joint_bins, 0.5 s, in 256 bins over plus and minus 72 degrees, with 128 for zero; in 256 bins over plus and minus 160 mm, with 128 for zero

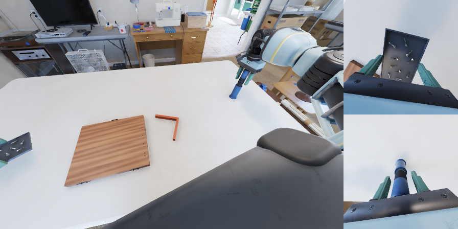R joints 121 58 -94 41 -87 89 -106, 560 -633 888, 0 0 -100, 100 0 0, 56. L joints 120 57 -93 74 91 -87 -54, 581 450 877, 0 0 -100, 95 32 0, 96. Torso joints 369. Base. Head -24 50. Camera 199 -31 1266, 59 -26 -77, -41 -91 0

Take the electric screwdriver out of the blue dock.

127 128 128 127 128 127 128 130 128 128 128 128 128 128 128 199 128 128 128 128 128 128
